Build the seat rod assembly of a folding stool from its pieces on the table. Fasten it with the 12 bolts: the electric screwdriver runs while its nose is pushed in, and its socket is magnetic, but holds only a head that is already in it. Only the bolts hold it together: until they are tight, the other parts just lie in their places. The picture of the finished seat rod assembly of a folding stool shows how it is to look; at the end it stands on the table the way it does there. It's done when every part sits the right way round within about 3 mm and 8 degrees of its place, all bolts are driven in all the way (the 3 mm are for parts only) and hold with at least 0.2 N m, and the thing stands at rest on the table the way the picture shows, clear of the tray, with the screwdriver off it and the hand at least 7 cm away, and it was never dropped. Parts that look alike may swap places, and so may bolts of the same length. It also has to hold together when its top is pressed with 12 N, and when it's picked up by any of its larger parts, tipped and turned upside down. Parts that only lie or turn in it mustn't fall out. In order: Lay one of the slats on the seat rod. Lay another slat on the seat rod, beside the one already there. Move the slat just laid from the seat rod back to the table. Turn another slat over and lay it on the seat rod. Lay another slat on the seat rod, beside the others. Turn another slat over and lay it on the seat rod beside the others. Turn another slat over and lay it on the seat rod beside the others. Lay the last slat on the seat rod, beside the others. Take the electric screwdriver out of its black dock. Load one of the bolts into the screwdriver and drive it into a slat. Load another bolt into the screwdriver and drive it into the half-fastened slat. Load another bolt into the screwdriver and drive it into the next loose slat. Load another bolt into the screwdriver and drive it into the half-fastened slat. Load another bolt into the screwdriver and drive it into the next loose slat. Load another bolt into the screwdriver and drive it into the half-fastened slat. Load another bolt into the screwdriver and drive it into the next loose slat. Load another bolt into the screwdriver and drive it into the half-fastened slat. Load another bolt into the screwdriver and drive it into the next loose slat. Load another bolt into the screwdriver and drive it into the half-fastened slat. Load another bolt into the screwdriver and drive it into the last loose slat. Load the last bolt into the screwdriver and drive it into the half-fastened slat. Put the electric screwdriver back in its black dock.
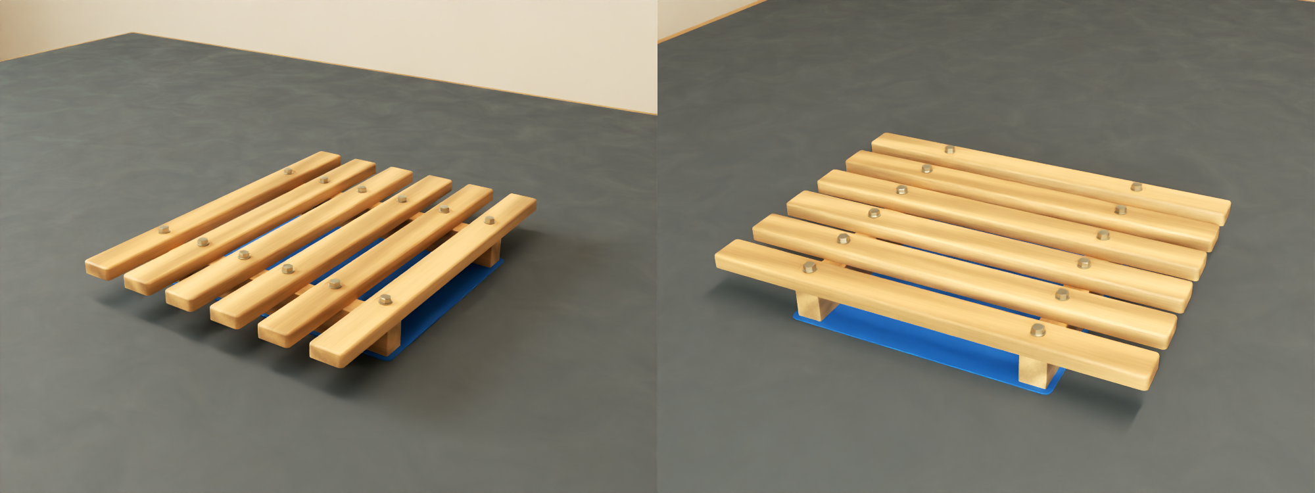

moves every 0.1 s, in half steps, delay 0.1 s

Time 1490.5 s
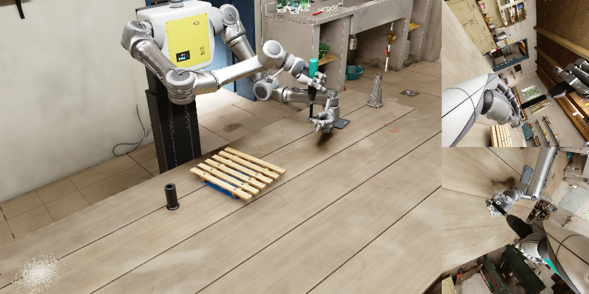C530 R584635582567533433549548573000t525583620i525578591m506549578r488546576e456621576 L575676594413472460458502591000t519455622i520444623m507451568r489454560e542677697

R492496505 Lt504493497
R490496501 Lt504492497
R491496499 Lt504492497
R493496496 Lt504492497
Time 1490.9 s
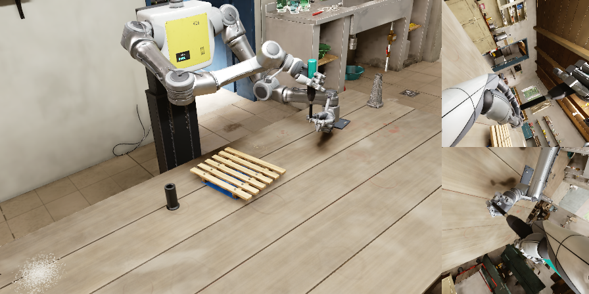C530 R583635583567532433549548573000t525583620i525578591m506549578r488546576e455622576 L575676594413472460458501591000t519455622i520444623m507451568r489454560e542677697

Lt504492497
R499496497 Lt504493497i501509494
R501496498 Lt504493497
R501496503 Lt504493497
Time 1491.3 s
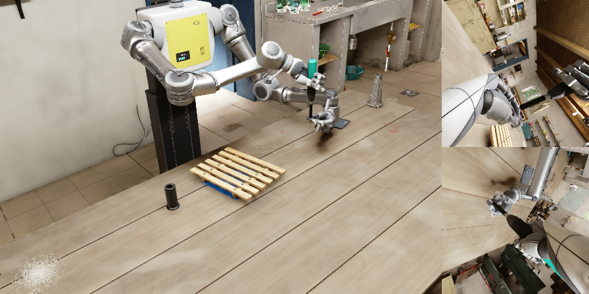C530 R584635582567532433550548573000t525583620i525578591m506549578r488546576e455622576 L575676594413472460458501591000t519455622i520444623m507451567r489454560e542677697

R500496504 Lt504493497
R497496505 Lt504493497
R494496506 Lt504492497
R493496503502498501500 Lt504492497
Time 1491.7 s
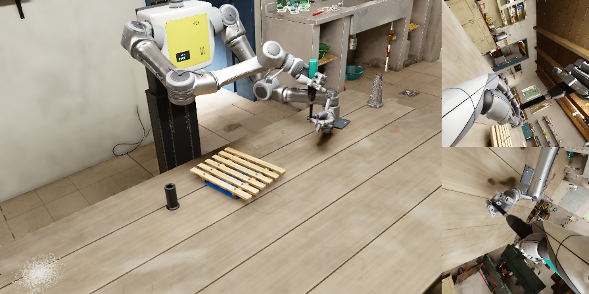C530 R584635583567532433549548573000t525583620i525578591m506549578r488546576e455621576 L575676594413472460458501591000t519455622i520444623m507451567r489454560e542677697

R494496501502496501500 Lt504492497
R497496501502492501500 Lt504492497
R500498500502488501500 Lt504492497
R502498501502486501500 Lt504492497
